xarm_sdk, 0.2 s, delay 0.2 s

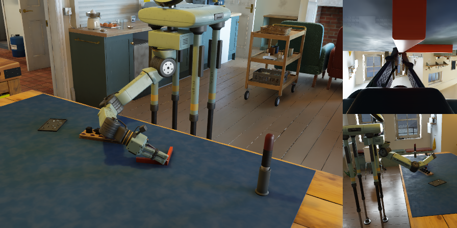R 713 328 36, -34 83 -44, -92 -38 -1, 6. Base. Camera 1723 987 707, -79 -49 -37, -53 85 2
arm.set_servo_cartesian([713.4, 327.7, 35.7, -179.3, 63.9, -66.7])
arm.set_gripper_position(43)
base.move(0.0, 0.0, 0.0)

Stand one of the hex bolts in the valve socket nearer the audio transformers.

arm.set_servo_cartesian([714.4, 328.1, 44.7, -179.3, 63.9, -66.7])
arm.set_gripper_position(25)
